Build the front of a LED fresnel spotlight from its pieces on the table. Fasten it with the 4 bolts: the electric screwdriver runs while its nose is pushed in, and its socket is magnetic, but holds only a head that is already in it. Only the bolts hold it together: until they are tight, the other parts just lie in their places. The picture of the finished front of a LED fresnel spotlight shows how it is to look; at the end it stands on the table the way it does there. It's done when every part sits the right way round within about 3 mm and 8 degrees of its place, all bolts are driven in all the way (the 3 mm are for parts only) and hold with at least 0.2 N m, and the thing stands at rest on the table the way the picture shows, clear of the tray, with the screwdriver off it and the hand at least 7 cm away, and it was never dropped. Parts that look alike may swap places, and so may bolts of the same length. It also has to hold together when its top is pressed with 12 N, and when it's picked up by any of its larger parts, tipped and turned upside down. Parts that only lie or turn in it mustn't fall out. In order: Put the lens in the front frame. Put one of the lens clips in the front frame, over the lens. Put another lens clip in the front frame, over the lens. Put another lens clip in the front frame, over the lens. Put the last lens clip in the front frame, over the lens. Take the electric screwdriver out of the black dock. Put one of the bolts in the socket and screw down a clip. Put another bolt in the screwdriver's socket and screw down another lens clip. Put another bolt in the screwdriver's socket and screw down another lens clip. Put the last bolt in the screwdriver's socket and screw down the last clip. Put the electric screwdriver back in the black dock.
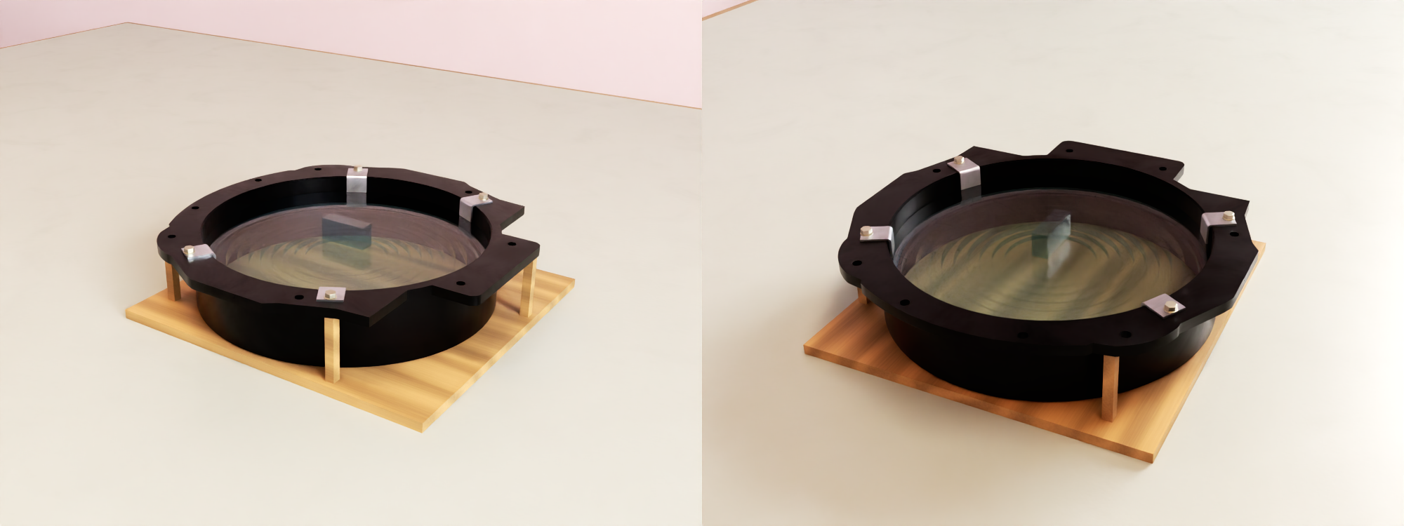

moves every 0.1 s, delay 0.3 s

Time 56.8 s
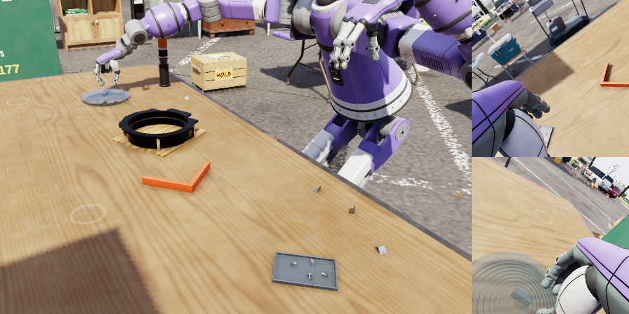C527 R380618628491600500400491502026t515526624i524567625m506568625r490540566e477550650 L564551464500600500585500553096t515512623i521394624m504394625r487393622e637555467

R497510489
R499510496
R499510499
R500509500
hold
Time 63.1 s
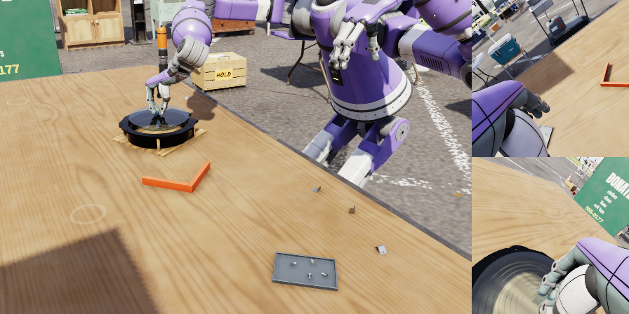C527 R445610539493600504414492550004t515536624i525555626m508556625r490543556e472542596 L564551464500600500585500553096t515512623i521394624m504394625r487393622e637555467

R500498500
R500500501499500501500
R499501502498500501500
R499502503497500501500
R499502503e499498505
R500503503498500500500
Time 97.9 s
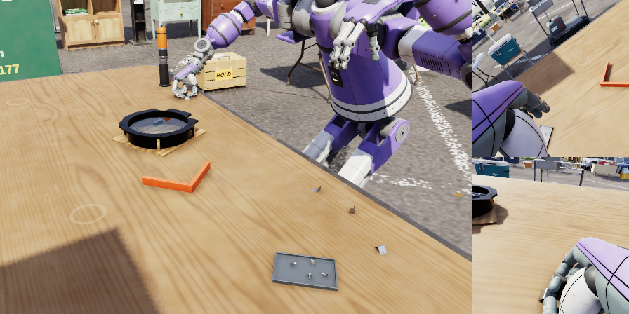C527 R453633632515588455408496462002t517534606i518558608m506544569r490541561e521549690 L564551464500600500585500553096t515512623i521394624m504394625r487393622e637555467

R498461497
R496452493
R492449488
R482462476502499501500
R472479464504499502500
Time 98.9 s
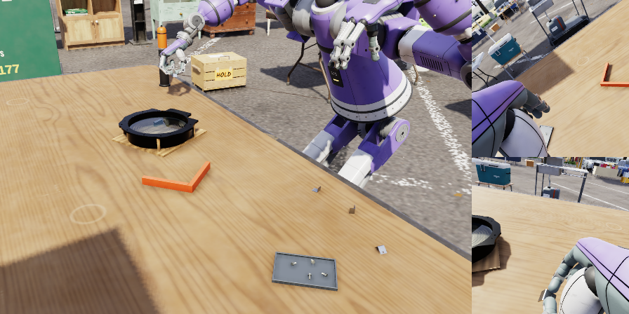C527 R441608615514591461409496460001t517534606i519556607m506544568r490541561e510539684 L564551464500600500584500553096t515512623i521394624m504394625r487393622e637555467

R466499453507499504500
R471499450508498505500t500502499e463538459
R478498448510498506500
R498497448513497507500i500498499
R519498452515496508500
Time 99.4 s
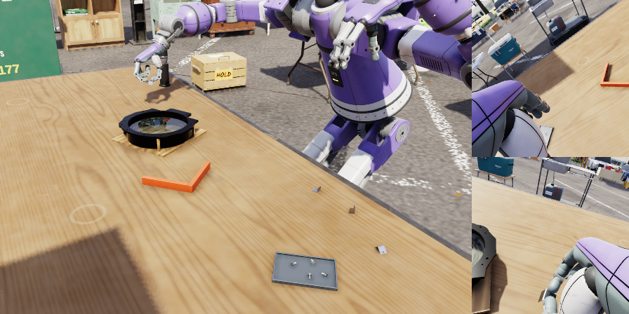C527 R425608594510595470409496458001t517534606i519556607m506544568r490541561e494558673 L564551464500600500585500553096t515512623i521394624m504394625r487393622e637555467

R529500459514496508500
R527505467512497507500
R517510476507498504500
R506511484503499502500i500498500e494505487
R500508492
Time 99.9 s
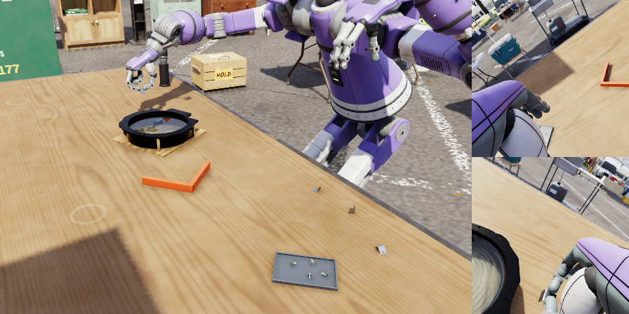C527 R427607570499600491412495452000t517535606i519555607m506544568r490541561e481569653 L564551464500600500585500553096t515512623i521394624m504394625r487393622e637555467

Rt500502499
Ri500498499
hold
hold
hold
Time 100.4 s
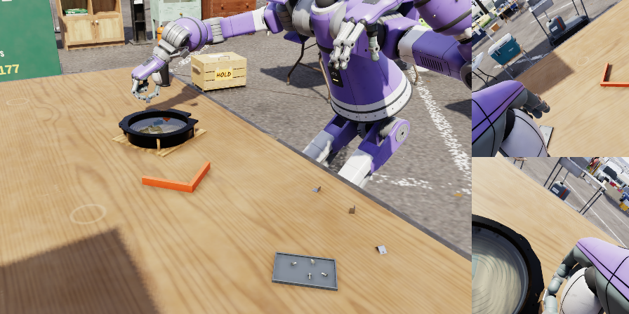C527 R431611563495600498413495451000t517535606i519555608m506544568r490541561e479572647 L564551464500600500585500553096t515512623i521394624m504394625r487393622e637555467

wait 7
R501502499
R501508496
R502514494
R502517493500499500500
R502517494
R501513497
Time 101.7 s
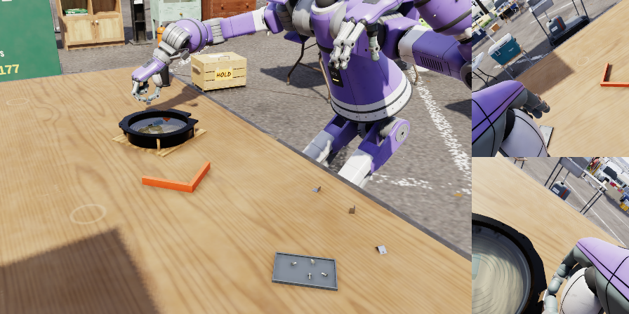C527 R431613562495600498413495450000t517535606i519555608m506544568r490541561e479572647 L564551464500600500585500553096t515512623i521394624m504394625r487393622e637555467

R500509499
hold
hold
hold
hold
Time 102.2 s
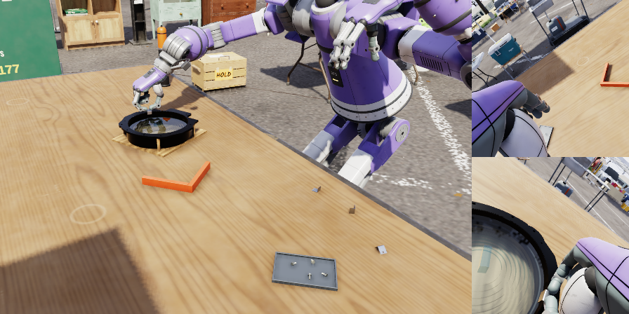C527 R432620560495600498414495450000t517535606i519555608m506544568r490541561e479576645 L564551464500600500585500553096t515512623i521394624m504394625r487393622e637555467

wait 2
R500501500
R500502500
R500503500
R500503500
R500503500
R500500500
hold
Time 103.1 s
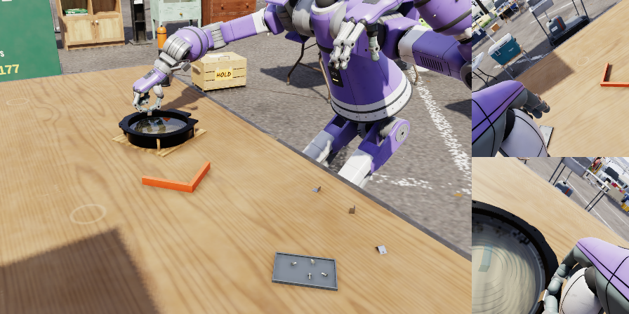C527 R432621560495600498414495450000t517535606i519555608m506544568r490541561e480576645 L564551464500600500585500553096t515512623i521394624m504394625r487393622e637555467

hold
hold
hold
hold
hold
hold
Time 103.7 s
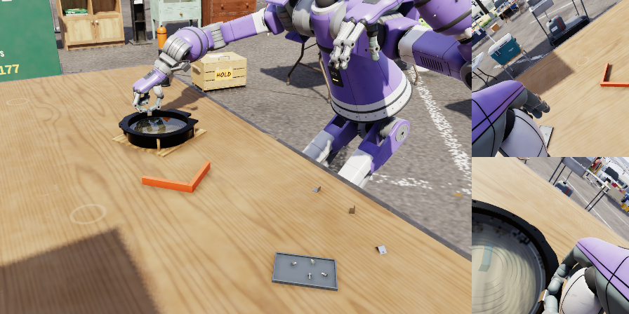C527 R432621560495600498414495450000t517535606i519555608m506544568r490541561e480576645 L564551464500600500585500553096t515512623i521394624m504394625r487393622e637555467

R500500501t500502500
R500500502m500500501r500500501
R499499503t500501500
hold
R499500503i500499500m500500502r500499501
R498500503r500499501
R497500504t500500499i500501500m500500502r500499502
R497500505t500499500i500503500m500500502r500500503
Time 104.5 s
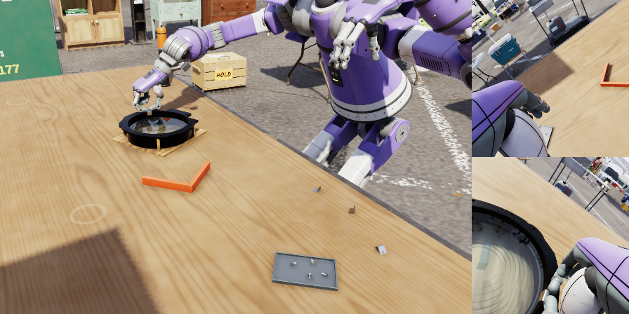C527 R431621561495600498414495450000t517535606i519555608m507543569r490541561e480576646 L564551464500600500585500553096t515512623i521394624m504394625r487393622e637555467

R496500506t499498501i499506500m500500502r500500503
R496500506t498498501i499506500m500500502
R497501505t498498500m500500502r500500501
R498501504t500498500
R499498503
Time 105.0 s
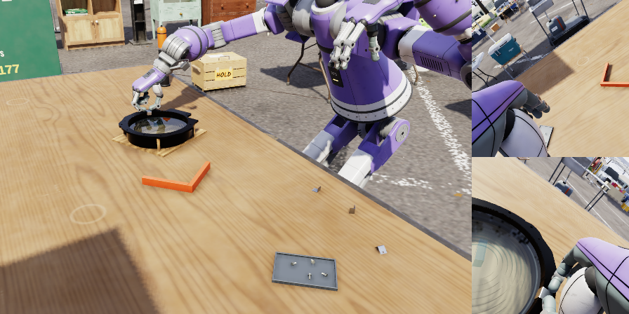C527 R430621562495600498414495450002t519534606i518558608m507543572r490540565e480575647 L564551464500600500585500553096t515512623i521394624m504394625r487393622e637555467

R499494502t500499500
R500487501
R500481501t500501500
R500482500
R500487500
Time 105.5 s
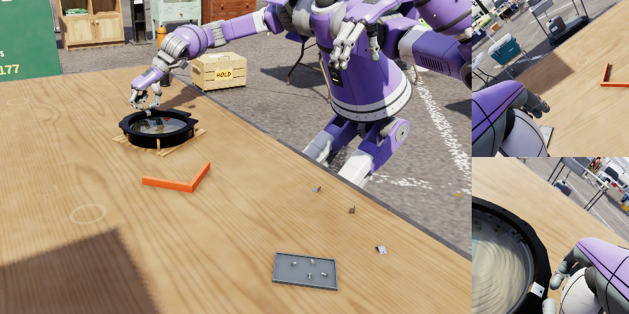C527 R429620564495600498414495450006t517532607i518562608m507543574r490540566e480574648 L564551464500600500585500553096t515512623i521394624m504394625r487393622e637555467

R500493500
hold
hold
hold
hold
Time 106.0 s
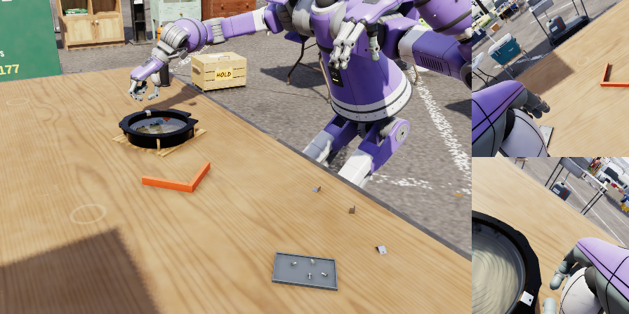C527 R429613565495600498414495450005t517532606i518562608m507543574r490540566e480572649 L564551464500600500585500553096t515512623i521394624m504394625r487393622e637555467

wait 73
B500503500
B500510500
B501519500
B502525500
B502526500
B501522500
B500515500
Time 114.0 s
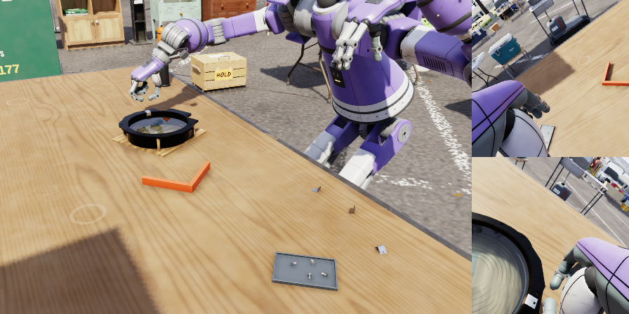C527 R431613562496600497414495450005t517533606i518562608m507543574r490540566e482572645 L565551461500600500585500553096t515512623i521394624m504394625r487393622e639555463

hold
hold
R499501501
hold
hold
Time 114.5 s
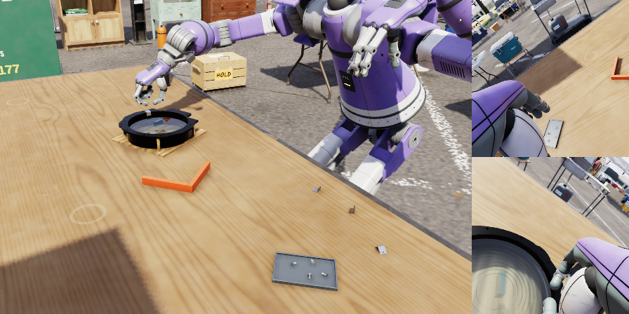C527 R436612553495600498414495450005t517533606i518562608m507543574r490540566e486572637 L571551452500600500585500553096t515512623i521394624m504394625r487393622e644555455

hold
hold
hold
hold
hold
hold
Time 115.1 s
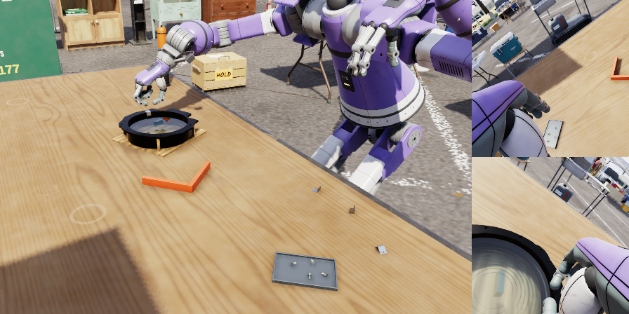C527 R436613553495600498414495450005t517533606i518562608m507543574r490540566e486572637 L570551452500600500585500553096t515512623i521394624m504394625r487393622e643555455

hold
Li498500500m500512501r500507501
Li496500500m500543488r500533498
Li495500500m501558464r502561474
Lm502542455r502553453
Li498500500m502518467r504527451
Lr501506475
Lm500502493
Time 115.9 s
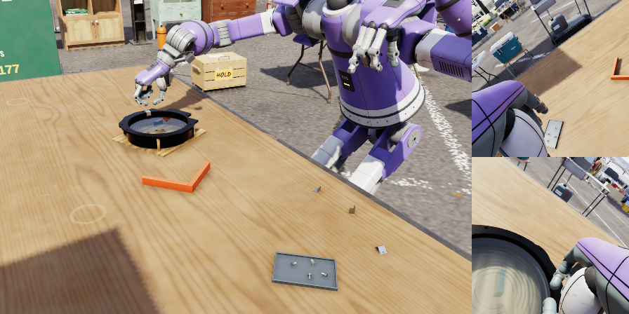C527 R436613553495600498414495450005t517533606i518562608m507543574r490540566e486572637 L570551452500600500585500553076t515512623i517395624m505448601r487446607e643555455

Lr500500496
Lm500500497
hold
L500501499t500497501i500503501r500500499
L501503496501501501500t500491502i500508502
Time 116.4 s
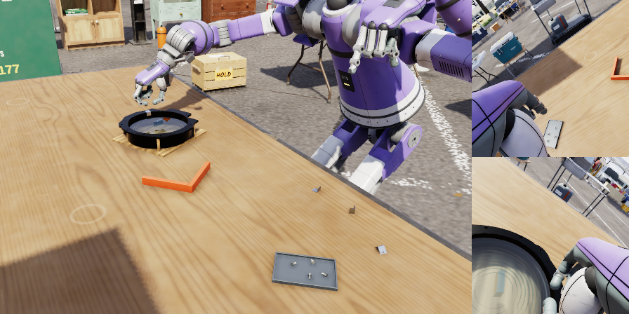C527 R436613553495600498414495450005t517533606i518562608m507543574r490540566e486572637 L570551452500600500585500553072t515512623i515394624m506457575r490460568e643555455

L501507492502501502500t500489501i500511501
L503514484504502503500t500488500i500512499
L504521477506503503500t500491497i500511493
L505526472507504504500t500491492i500512486
L506530469508505505500t500488484i500512484
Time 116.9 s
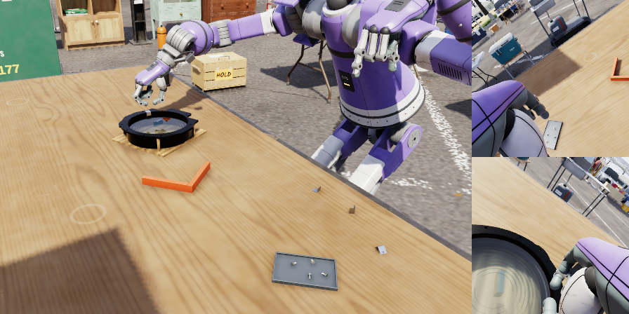C527 R436613553495600498414495450005t517533606i518562608m507543574r490540566e486572637 L570553450498600502585501552056t515502625i515405626m506457574r490460566e644558456

L506532468508505505500t500490485i501510489
L505532468508504505500t501490490i502510496
L504532467508504505500t501489496i501510499
L504531468508504505500t501489499i500505500
L505531468508504504500t501492500i500505500
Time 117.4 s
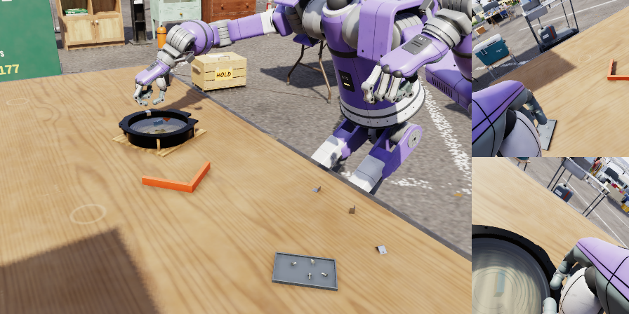C527 R436613553495600498414495450005t517533606i518562608m507543574r490540566e486572637 L573567435490598516589501546029t516484608i516425608m506457574r490460566e643574460

L506530467508504504500t500503500i501502500m500500499r500500499
L505531467508504504500t500498498i501509497m500500497r500500497
L504531468508504504500t501490495i503514493m500500497
L504532470508504504500t502484494i503516492m500500497r500500497
L505534473507504503500t501488496i501508497m500500497r500500497
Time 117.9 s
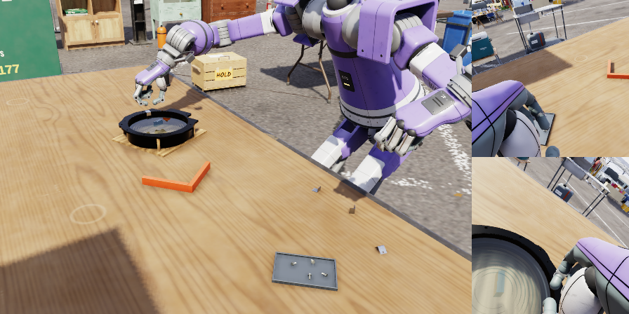C527 R436613553495600498414495450005t517533606i518562608m507543574r490540566e486572637 L576585417483593534592503538014t517475606i518436607m506457573r490460565e641579461

L504542479504502502500t499506504i497488506m500500502r500500503
L503548484t499509504m500501503
L502553489t500509504
L501552492m500500502
L501548494
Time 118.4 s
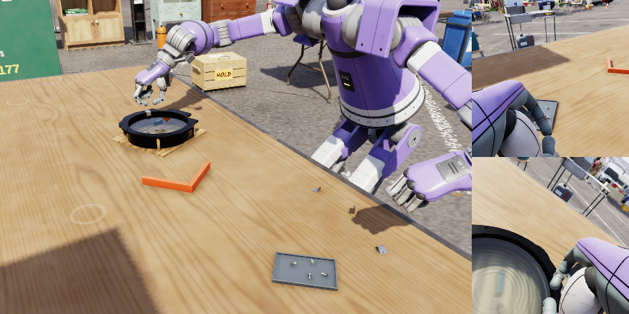C527 R436613553495600498414495450005t517533606i518562608m507543574r490540566e486572637 L578603406481587545594504533001t518465604i519442605m506457571r490460564e636577457

L501542494m500499501
L501530495
L500518497
hold
L500502500
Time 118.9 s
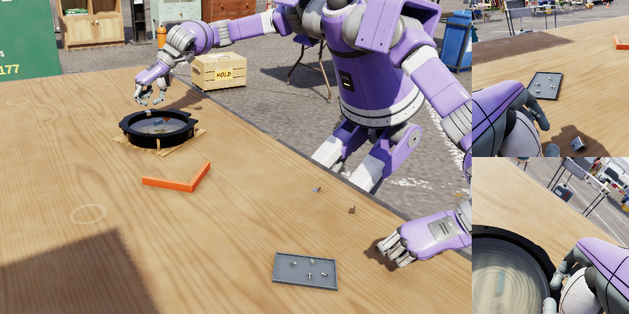C527 R436613553495600498414495450005t517533606i518562608m507543574r490540566e486572637 L579628402481588544594504533011t518471607i518435607m506457574r490460566e628584457

hold
L500500500
hold
hold
hold
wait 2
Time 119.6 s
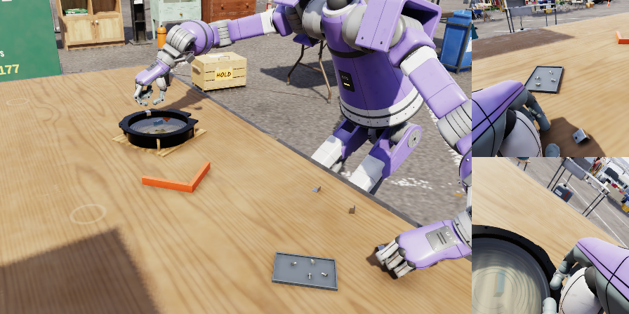C527 R436613553495600498414495450005t517533606i518562608m507543574r490540566e486572637 L579630402481588544594503533011t518471607i518435607m506457574r490460566e627585457

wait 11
L499501505
L497502511
L494503517
L493503520
L495504517
L497505510500499500500
L498504505
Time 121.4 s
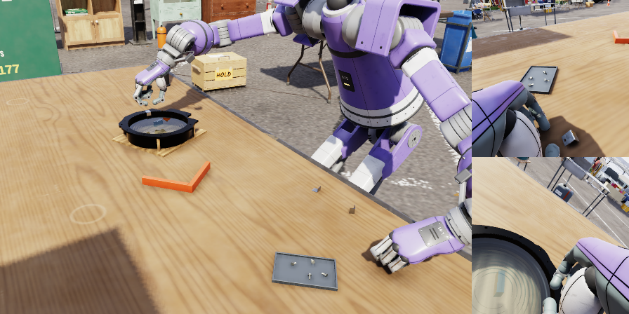C527 R436613553495600498414495450005t517533606i518562608m507543574r490540566e486572637 L577631407481588544594503533011t518471607i518435607m506457574r490460566e631587460

hold
hold
hold
hold
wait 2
L500501500
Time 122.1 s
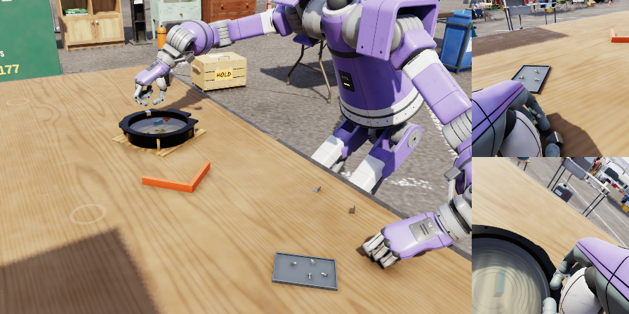C527 R436613553495600498414495450005t517533606i518562608m507543574r490540566e486572637 L576633411481588544594503534011t518471607i518435607m506457574r490460566e634591464

L500502501
L500503501
L500503500
L500500500
Lt499500500
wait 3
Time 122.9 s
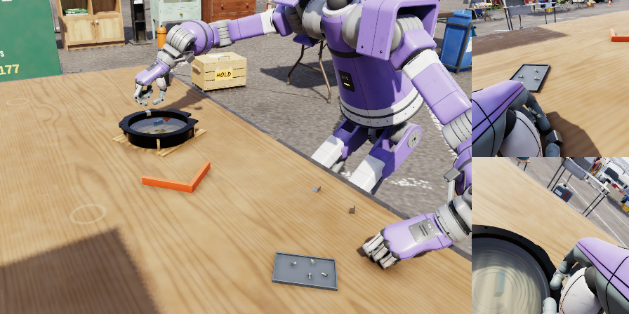C527 R436613553495600498414495450005t517533606i518562608m507543574r490540566e486572637 L576634411481588544594503534011t518471606i518435607m506457574r490460566e634591464

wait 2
Lt500495500i501504500
L499500500
Li501504500
Lt500498500i500504501
Li500504501
Lt500498500i500505500
Lt500502499i500501499
Lt500500499i500502498m500500498r500500498
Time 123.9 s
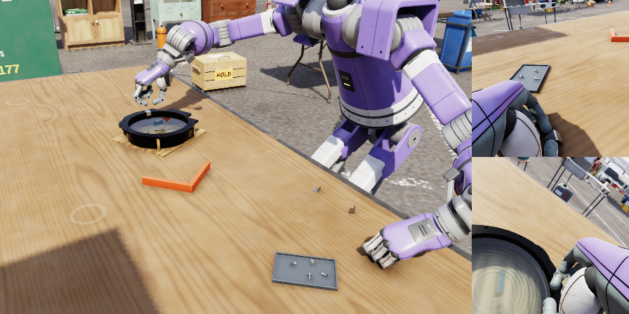C527 R436613553495600498414495450005t517533606i518562608m507543574r490540566e486572637 L576634411481588544594503534003t518466606i518440608m506457574r490460566e634591464

Lm500500497r500500497
Lt500498499i500502499m500500497r500500497
Lm500500497r500500497
hold
Lm500500498r500499498
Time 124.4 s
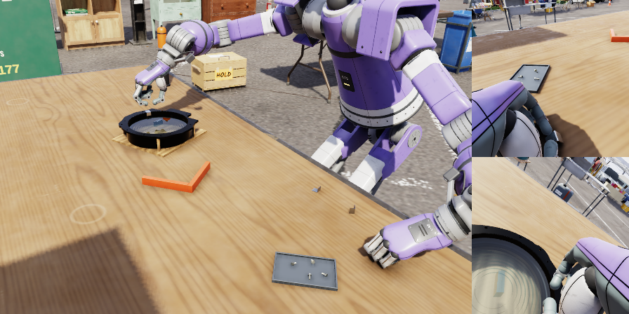C527 R436613553495600498414495450005t517533606i518562608m507543574r490540566e486572637 L576633411481588544594503534003t518467606i518442607m506457572r490459564e634591464

hold
hold
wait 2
L500498500
L499493500
L497483502t500499500i501503499
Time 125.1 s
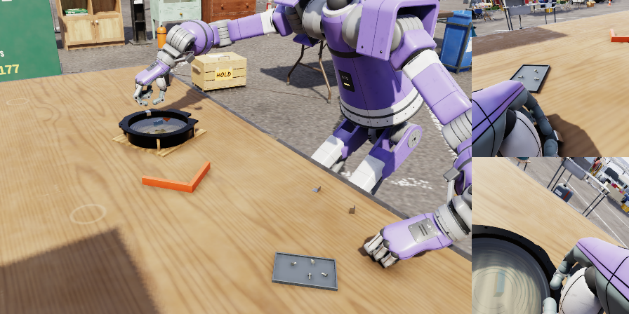C527 R436613553495600498414495450005t517533606i518562608m507543574r490540566e486572637 L576633411481588544594503534002t518466606i518442608m507457569r490458561e634591464

L495470505
L488465510499500500500
L476468519497499499500
L465476527495498499500i500502499
L459485532495498499500
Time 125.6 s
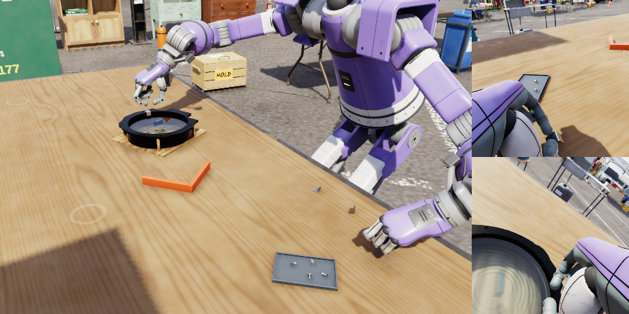C527 R436613553495600498414495450005t517533606i518562608m507543574r490540566e486572637 L574625412481588543594503534002t518466606i519443608m507457568r490458561e636589464

L457490535495498499500
L457492536494497498500
L458492536494497498500
L459492535494498499500
L460492534494498499500
